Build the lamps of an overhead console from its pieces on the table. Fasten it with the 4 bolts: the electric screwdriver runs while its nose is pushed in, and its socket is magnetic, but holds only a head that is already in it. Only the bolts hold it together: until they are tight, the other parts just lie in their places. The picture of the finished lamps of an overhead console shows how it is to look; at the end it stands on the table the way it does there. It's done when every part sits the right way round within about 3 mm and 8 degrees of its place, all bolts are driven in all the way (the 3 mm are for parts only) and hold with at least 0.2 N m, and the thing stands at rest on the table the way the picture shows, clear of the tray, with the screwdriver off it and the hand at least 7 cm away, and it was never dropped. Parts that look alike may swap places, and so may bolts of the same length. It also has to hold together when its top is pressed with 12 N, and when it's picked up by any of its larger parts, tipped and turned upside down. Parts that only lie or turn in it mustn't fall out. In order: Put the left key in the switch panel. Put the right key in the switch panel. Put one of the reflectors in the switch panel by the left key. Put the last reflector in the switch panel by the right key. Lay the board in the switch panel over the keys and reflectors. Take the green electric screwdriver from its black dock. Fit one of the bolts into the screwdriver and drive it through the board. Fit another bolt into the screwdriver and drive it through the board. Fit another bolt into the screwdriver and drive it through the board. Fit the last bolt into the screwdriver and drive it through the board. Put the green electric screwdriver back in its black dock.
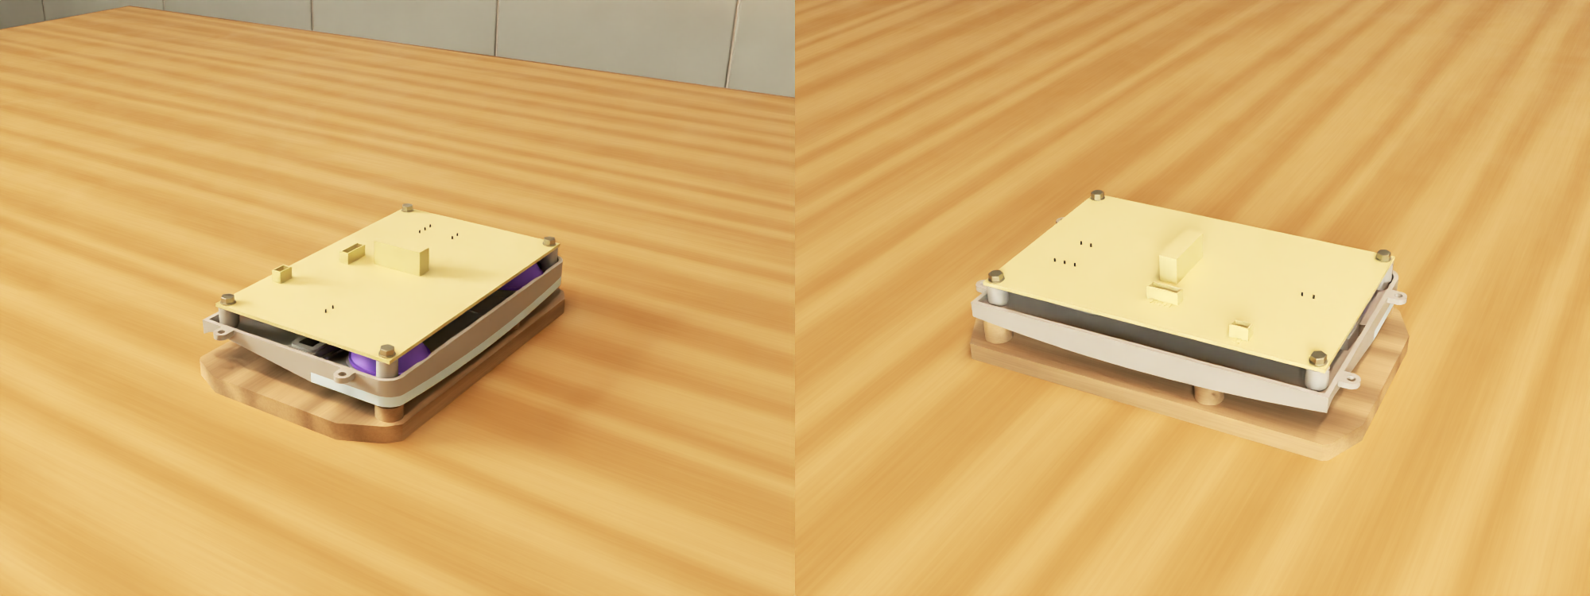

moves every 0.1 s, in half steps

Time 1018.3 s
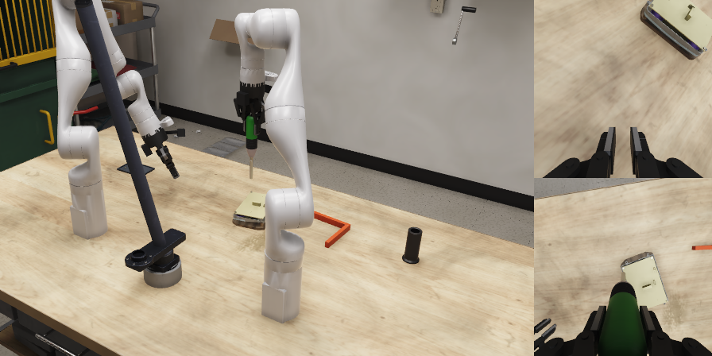C527 R488670660500600501577501436036e502576582 L425712665544589487522476405016e363569658

L484502508510516501500
L482502509508516502500
L482502509508516502500
L482504509508516502500
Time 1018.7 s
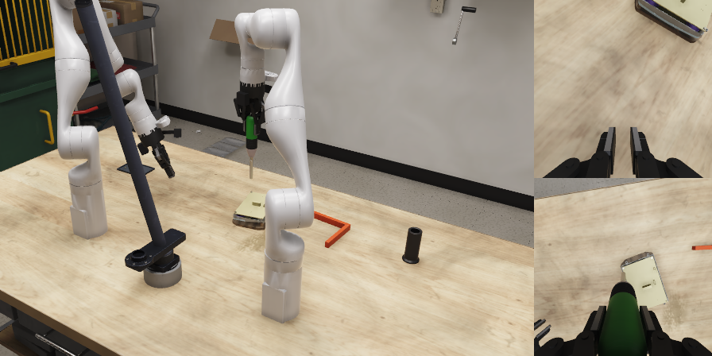C527 R488670660500600501577501436036e502576582 L421713667542590488510483402016e361569657

L482504509508516502500
L482502509508516502500
L482502509508516502500
L480502510508516502500
